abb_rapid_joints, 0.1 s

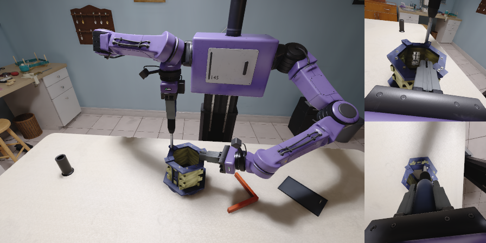R joints 115 66 79 131 69 111 114, 373 -207 306, 0 1 -100, -100 -7 0, 34. L joints 56 33 94 91 -22 -52 99, 409 -82 149, -27 -93 -25, -96 28 0, 2. Torso joints 782. Base. Camera 889 -95 620, -82 -12 -56, -15 99 1
T_ROB_R: MoveAbsJ [115.1,65.8,78.6,131.0,69.4,111.5,114.1], vmax, fine, tool0;
T_ROB_R: g_MoveTo 34.0;
T_ROB_L: MoveAbsJ [55.9,32.7,94.1,90.7,-22.3,-52.0,98.5], vmax, fine, tool0;
T_ROB_L: g_MoveTo 2.1;
Set_torso [782.2];
Set_base [0.0,0.0,0.0];

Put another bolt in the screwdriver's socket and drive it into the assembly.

T_ROB_R: MoveAbsJ [117.7,63.8,80.7,128.9,72.1,114.3,113.0], vmax, fine, tool0;
T_ROB_R: g_MoveTo 24.6;
T_ROB_L: MoveAbsJ [56.7,33.1,93.6,91.4,-22.9,-51.3,99.3], vmax, fine, tool0;
T_ROB_L: g_MoveTo 3.7;
Set_base [0.1,0.0,0.0];
